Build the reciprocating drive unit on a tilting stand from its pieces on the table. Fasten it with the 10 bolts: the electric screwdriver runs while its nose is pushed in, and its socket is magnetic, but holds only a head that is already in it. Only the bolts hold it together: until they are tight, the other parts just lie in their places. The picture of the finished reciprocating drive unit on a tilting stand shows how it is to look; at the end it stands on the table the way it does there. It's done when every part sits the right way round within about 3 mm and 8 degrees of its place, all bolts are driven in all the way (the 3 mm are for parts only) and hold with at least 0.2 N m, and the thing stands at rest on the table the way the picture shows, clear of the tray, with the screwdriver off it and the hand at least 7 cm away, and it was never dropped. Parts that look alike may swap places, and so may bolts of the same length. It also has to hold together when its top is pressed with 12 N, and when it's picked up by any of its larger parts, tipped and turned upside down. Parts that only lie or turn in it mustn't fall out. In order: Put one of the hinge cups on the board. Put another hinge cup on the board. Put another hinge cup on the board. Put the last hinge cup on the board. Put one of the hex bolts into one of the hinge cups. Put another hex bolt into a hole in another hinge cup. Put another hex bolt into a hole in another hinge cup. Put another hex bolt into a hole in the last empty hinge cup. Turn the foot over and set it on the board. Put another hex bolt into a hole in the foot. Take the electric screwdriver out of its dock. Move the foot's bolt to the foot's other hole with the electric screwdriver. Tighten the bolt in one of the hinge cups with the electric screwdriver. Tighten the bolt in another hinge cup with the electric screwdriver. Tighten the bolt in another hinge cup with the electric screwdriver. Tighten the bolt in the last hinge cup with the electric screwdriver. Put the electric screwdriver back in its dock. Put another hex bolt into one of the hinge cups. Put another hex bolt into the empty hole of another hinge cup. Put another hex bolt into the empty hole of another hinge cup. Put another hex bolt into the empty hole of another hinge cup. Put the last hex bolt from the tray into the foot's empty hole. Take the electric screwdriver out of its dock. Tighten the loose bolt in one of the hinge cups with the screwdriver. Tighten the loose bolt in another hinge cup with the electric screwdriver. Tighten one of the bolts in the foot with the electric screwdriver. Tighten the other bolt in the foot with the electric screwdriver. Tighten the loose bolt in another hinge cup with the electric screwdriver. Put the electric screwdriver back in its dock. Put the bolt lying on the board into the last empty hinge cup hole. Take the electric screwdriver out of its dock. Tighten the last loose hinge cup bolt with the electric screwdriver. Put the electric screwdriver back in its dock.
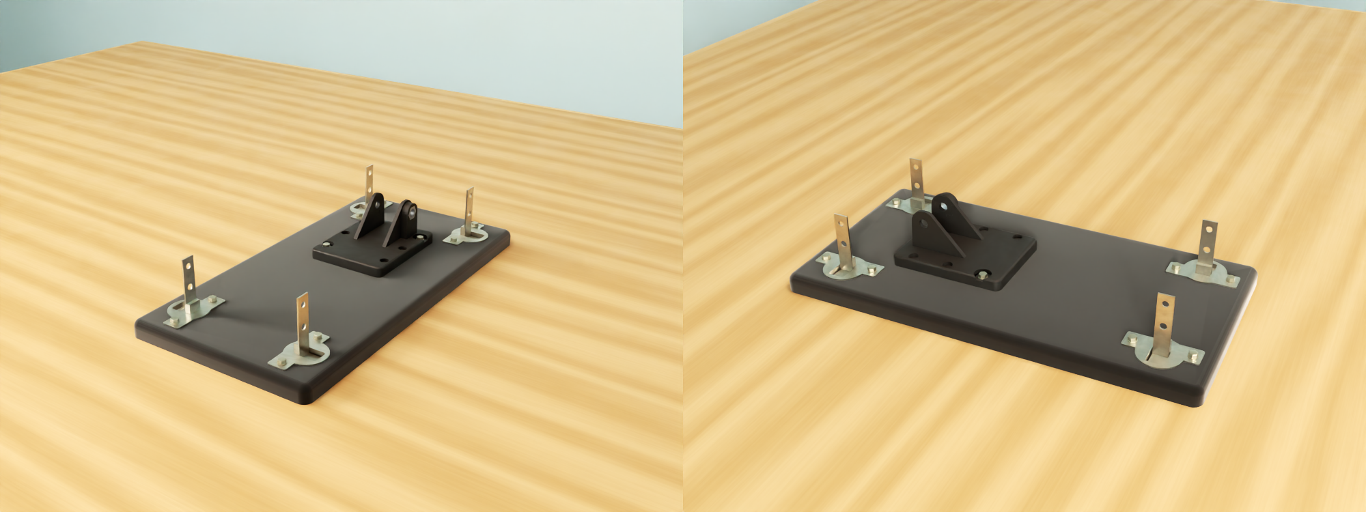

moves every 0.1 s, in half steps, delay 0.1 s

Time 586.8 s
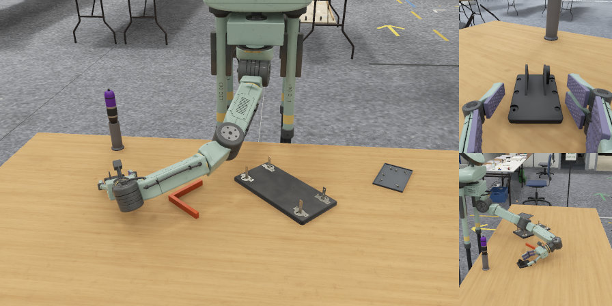C531 R410692534462535586592500540084e499661542

R508468485
R511456480499500498516
R511454482487500493500
R506458491474500487500
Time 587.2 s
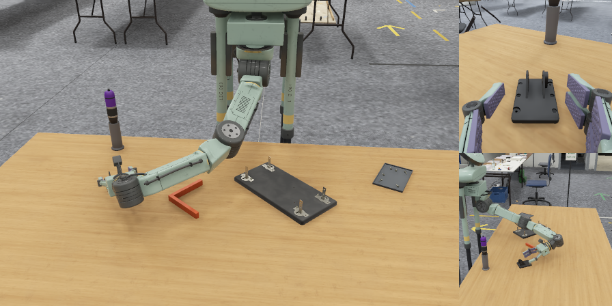C531 R411684531463539584592500540092e501657540

R500468498459500482500e532446477
R497476503446502476500
R494480507441502473500
R494480507439500473500
